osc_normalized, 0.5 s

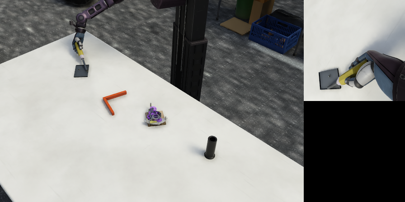R 531 -192 48, 1 92 -40, 51 -35 -79, 21, tips 14 13 104, 20 46 105, 5 48 105, -9 36 48, -18 35 42. Base. Camera 694 1565 1164, -25 -70 -66, -94 34 1

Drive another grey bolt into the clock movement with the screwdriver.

[0.029, 0.107, -0.002, 0.000, 0.000, 0.000, 0.86, 0.000, 0.000, 0.000, 0.000, 0.000, 0.000, 0.000, 0.000, 0.000, 0.000, 0.000, 0.000, 0.000, 0.000, 0.000, 0.000, 0.000, 0.000]
